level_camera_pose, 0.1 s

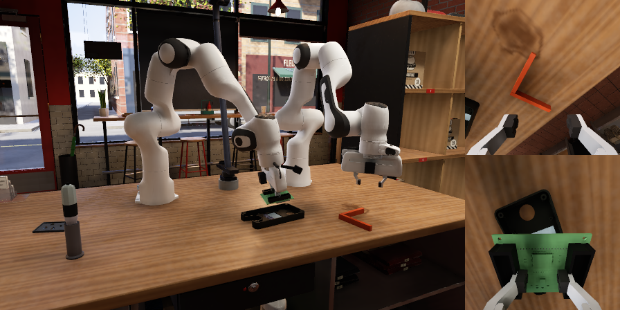R 158 344 1103, 17 98 7, 14 5 -99, 36. L 499 309 1103, 0 100 0, 88 0 -47, 60. Camera 451, 0 18 98, 100 0 0
R539586526517598507514505401036 L625577526500600500588500453060

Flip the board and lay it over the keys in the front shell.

R540589528505600502539500408042
